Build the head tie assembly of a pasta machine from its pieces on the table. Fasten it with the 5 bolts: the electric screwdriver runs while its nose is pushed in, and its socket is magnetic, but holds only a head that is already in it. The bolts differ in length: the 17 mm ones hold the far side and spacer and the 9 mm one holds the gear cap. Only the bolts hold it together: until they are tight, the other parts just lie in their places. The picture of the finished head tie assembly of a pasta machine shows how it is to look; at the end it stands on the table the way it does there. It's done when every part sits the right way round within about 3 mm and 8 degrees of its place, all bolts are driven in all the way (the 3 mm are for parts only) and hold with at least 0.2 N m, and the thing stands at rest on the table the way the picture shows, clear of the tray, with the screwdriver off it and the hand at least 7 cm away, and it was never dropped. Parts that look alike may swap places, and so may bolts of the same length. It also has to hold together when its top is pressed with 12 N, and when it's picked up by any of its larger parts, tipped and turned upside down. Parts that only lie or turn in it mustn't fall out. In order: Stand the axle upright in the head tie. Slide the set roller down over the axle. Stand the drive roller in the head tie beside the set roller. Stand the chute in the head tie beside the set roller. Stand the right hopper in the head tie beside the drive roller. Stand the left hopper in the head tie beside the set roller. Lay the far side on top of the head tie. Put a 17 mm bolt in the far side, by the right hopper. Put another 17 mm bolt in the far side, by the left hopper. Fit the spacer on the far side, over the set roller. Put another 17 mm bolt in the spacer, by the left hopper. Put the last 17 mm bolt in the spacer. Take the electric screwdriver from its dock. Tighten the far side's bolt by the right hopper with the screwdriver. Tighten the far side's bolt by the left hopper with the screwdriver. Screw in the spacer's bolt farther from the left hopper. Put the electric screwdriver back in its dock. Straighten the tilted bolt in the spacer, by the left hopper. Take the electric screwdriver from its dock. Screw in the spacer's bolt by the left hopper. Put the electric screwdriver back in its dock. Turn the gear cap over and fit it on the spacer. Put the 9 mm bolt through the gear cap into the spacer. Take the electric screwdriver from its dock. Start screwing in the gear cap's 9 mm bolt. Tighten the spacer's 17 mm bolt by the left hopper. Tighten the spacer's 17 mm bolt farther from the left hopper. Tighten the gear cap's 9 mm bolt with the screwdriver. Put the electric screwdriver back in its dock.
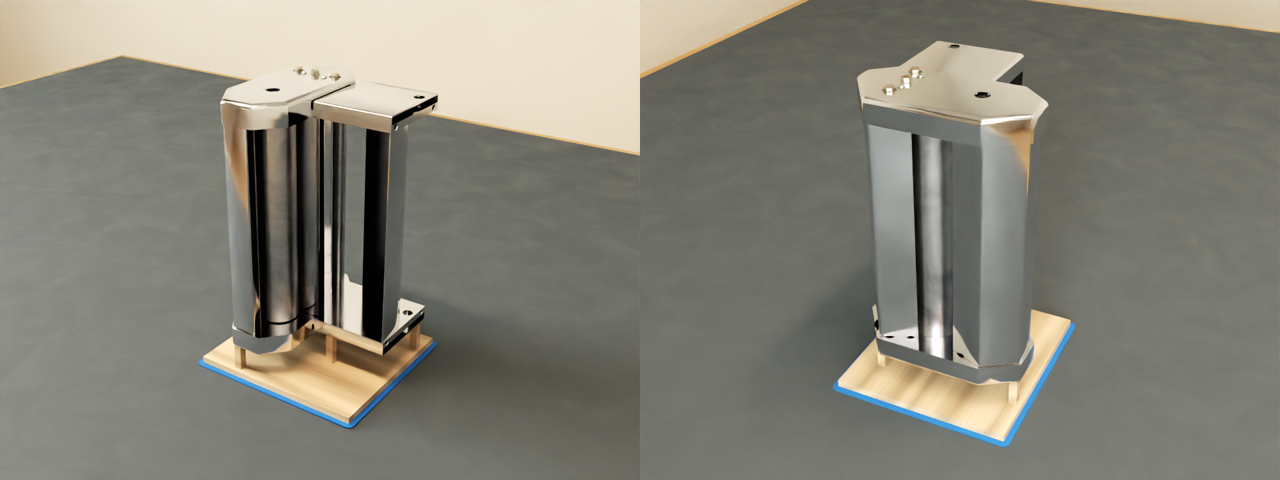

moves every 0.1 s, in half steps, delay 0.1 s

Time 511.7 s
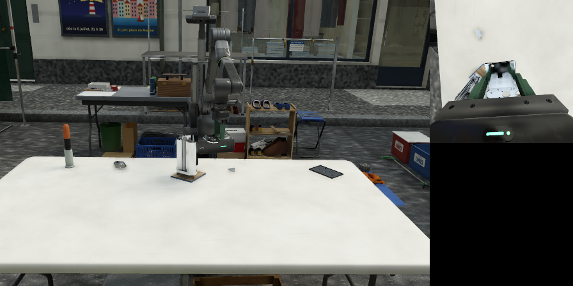C518 R508631687500600500544500410062e507522765

R473490516500464502500
R473492516500464502500
R473494514500464500500
R475494514500464500500
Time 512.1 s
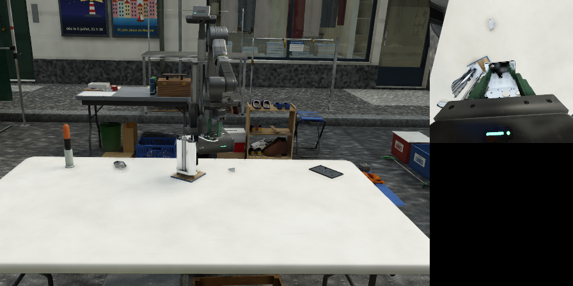C518 R502629689500600500567500426062e504521768

R477496513500466502500
R479498513500468502500
R483500511500472500500
R483504511500480500500
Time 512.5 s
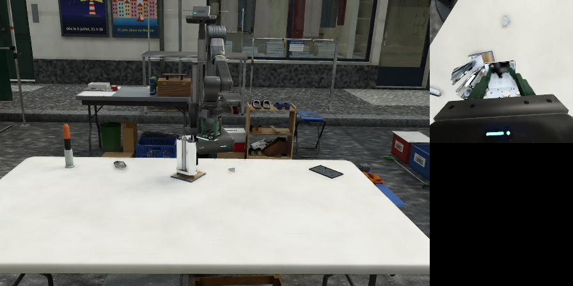C518 R498630692499600500582501442062e503520769

R479508513498490500500
R483508513498496500500
hold
hold
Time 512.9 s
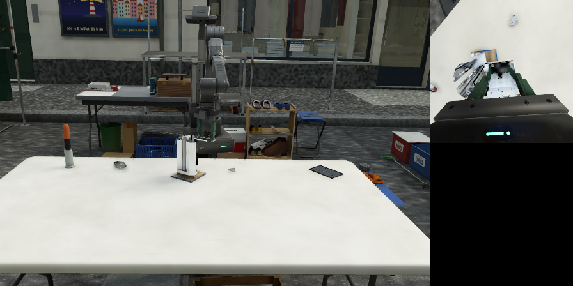C518 R494632694500600500586500449062e502520770

hold
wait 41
R494496506
R481498513
R467498520
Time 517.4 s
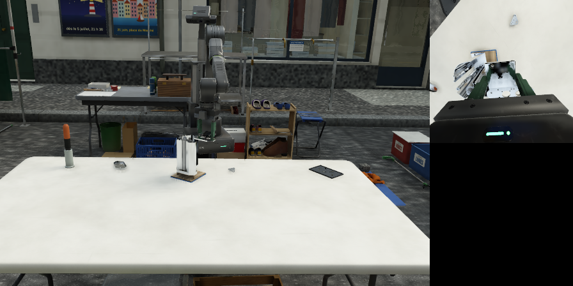C518 R494632694499600500586501448062e501520770

R455498525
R450498529
R444500534
R446500533
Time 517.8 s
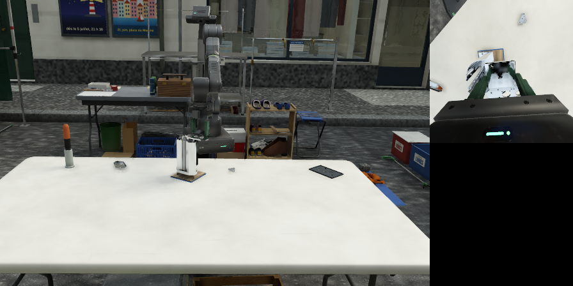C518 R485632699500600500586500448062e498519773

R452500529498498500500
R461500522
R471500520
R481498513500500502500
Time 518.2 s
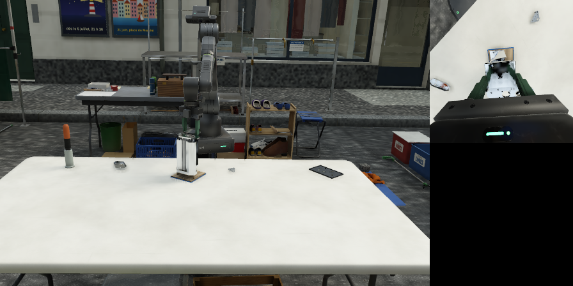C518 R474633705500600499586500449062e495518776

hold
R498496502
hold
hold
hold
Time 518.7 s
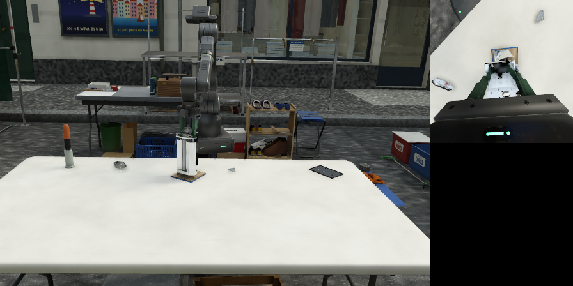C518 R472633706499600500586500449062e494517776

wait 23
R500498504
R502500504
R502500504498502500500
R502500502
R500500502
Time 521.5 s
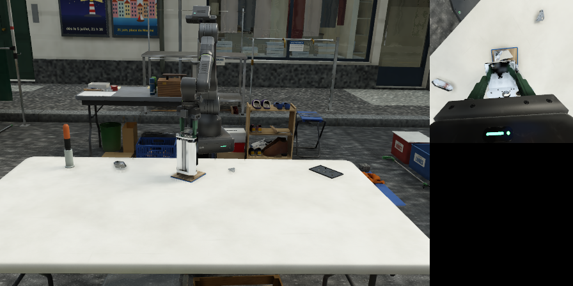C518 R472634707499600499586500448062e494517776

R500500502498500498500
R502500502
R502502502498500496500
R504502504
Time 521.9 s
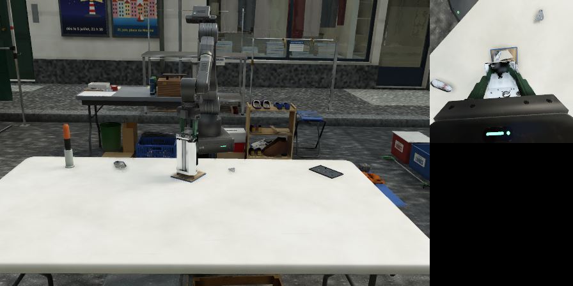C518 R472634706501600499586499448062e494518776

R502502504498500498500
R502502502496498498500
hold
R500500502500500500500
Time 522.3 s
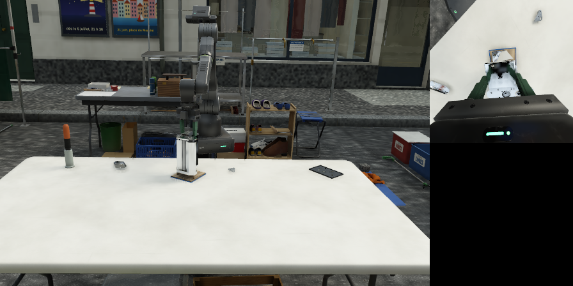C518 R472636707503600497586496449062e493518776

R500500502
R500500500
R500500502
R502500502
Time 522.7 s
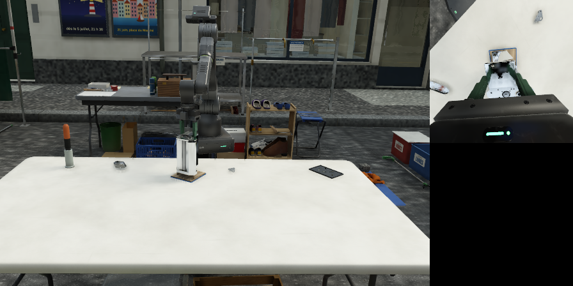C518 R472636706503600498586497449062e493518775

R502500502
R500500502
R500500502
hold
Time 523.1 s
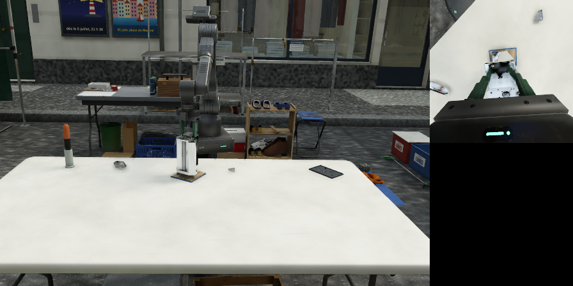C518 R472637707503600498586497449062e493518775

hold
hold
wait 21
R502496502498502500500
R502498502
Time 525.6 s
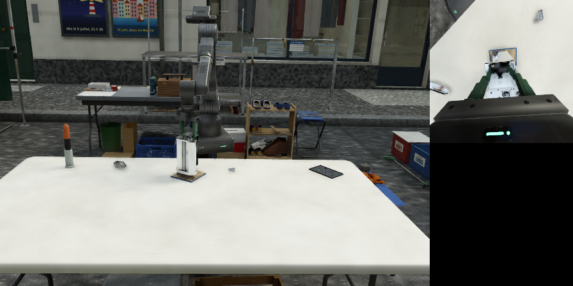C518 R472637707502600498586497449062e493518775

R500498502500500500500
R500500502502500502500
hold
R500498502502500504500
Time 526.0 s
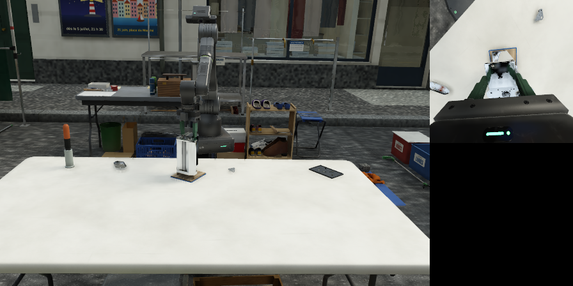C518 R473637706502600498585497448062e493518775

R500498502504500504500
R500498502504500504500
R500500502
hold
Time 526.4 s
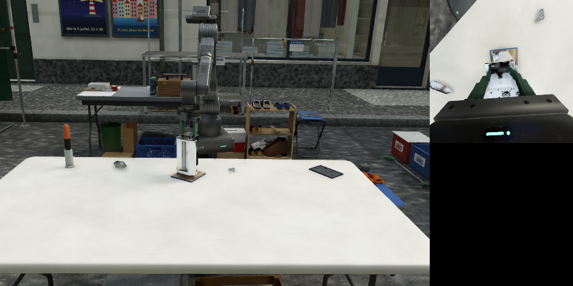C518 R472637707500600499585499448062e494518774

R500500502
hold
hold
R500498502
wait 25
R500500502498500498500
R500500502496502494500
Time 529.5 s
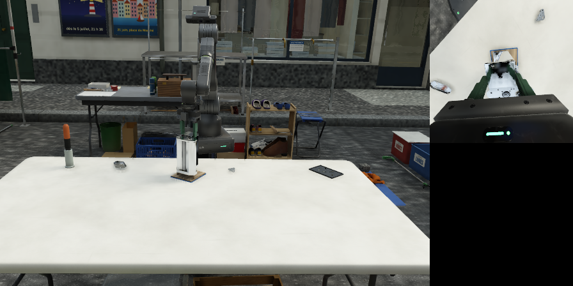C518 R472637706501600499585499448062e494518774

R500498502496502496500
hold
R500498502
R500500502500500502500
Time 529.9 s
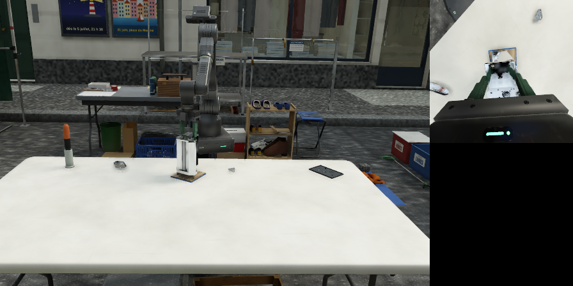C518 R472637707503600497585496448062e493518775

R500500502502500504500
hold
R500500502504502504500
R500498502
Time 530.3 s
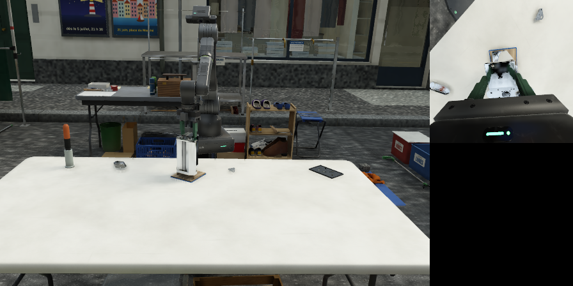C518 R473637707502600498585498448062e493518774

R500500502504500504500
R500500502
hold
R500500502
R500498502
hold
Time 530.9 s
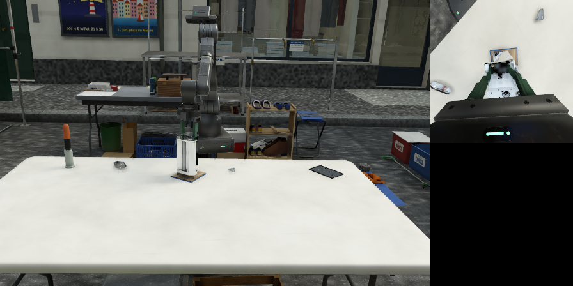C518 R473637707500600499585499448062e494518774

hold
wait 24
R500500502
R500500502498498498500
R500500502496496494500
